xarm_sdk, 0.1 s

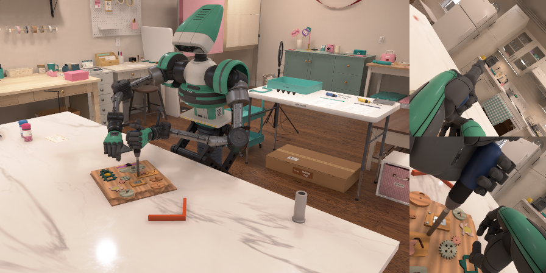R 615 58 94, 22 27 -94, 59 73 35, 3, tips 17 34 106, 18 60 108, 7 44 74, -9 40 66, -21 39 60. L 610 80 222, 83 -56 7, -56 -83 -2, 0, tips 65 -95 79, 22 -37 73, 5 -36 73, -12 -29 66, -28 -39 71. Base. Camera 1405 1267 713, -70 -63 -34, -68 74 2
right.set_servo_cartesian([615.3, 58.4, 93.7, 159.6, -0.2, 141.1])
right.set_gripper_position(28)
right.move_thumb(17.4, 33.6, 106.1)
right.move_index(18.4, 59.8, 108.2)
right.move_middle(6.6, 43.6, 74.1)
right.move_ring(-9.5, 39.7, 65.6)
right.move_little(-21.1, 38.8, 59.8)
left.set_servo_cartesian([610.0, 80.5, 222.0, -20.1, -85.9, 166.2])
left.set_gripper_position(0)
left.move_thumb(65.4, -95.2, 79.5)
left.move_index(21.6, -36.7, 73.4)
left.move_middle(4.6, -36.1, 73.4)
left.move_ring(-11.6, -29.2, 65.6)
left.move_little(-27.9, -38.5, 70.9)
base.move(0.0, 0.0, 0.0)

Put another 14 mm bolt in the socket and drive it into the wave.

right.set_servo_cartesian([615.1, 58.4, 93.9, 159.6, -0.2, 141.1])
right.set_gripper_position(25)
right.move_thumb(17.4, 33.5, 106.2)
right.move_index(18.4, 59.8, 108.1)
right.move_middle(6.6, 43.3, 74.0)
right.move_ring(-9.5, 39.4, 65.0)
right.move_little(-20.9, 38.7, 59.6)
left.set_servo_cartesian([609.2, 80.2, 219.6, -22.5, -86.1, 168.6])
left.move_thumb(64.4, -95.2, 79.7)
left.move_index(21.7, -38.1, 67.9)
left.move_middle(4.7, -38.4, 66.7)
left.move_ring(-11.8, -32.4, 60.0)
left.move_little(-28.1, -39.5, 68.7)
